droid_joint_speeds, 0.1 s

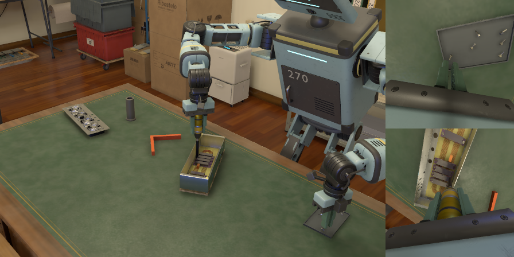R joints 120 37 -107 93 -85 75 -8, 541 -193 145, 2 3 -100, 89 -45 0, 32. L joints 82 52 -68 84 71 -84 101, 534 368 40, 0 0 -100, -95 32 0, 8. Torso joints 427. Base. Camera 1550 775 918, -62 -62 -48, -71 70 2

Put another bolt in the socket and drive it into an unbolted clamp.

[-0.07, -0.04, -0.01, -0.05, -0.04, -0.05, 0.00, 1.00, 0.00, 0.00, 0.00, -0.01, 0.00, 0.00, -0.01, 0.84, 0.001, 0.000, 0.000, 0.00]
